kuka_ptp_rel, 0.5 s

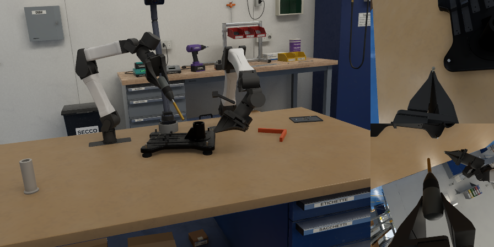R joints 60 -21 102 45 125 38, 285 -56 1043, 82 29 -49, -20 95 23, 37. L joints 7 27 89 52 49 60, 443 112 869, 8 -67 -74, -73 47 -51, 1. Camera 1686 -300 1251, -94 22 -26, 24 97 -6

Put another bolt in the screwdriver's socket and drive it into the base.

R: GRIP(27.4)
L: PTP_REL {A1 11.06, A2 -0.01, A3 -0.25, A4 -0.55, A5 -4.34, A6 16.04}
L: GRIP(0.0)
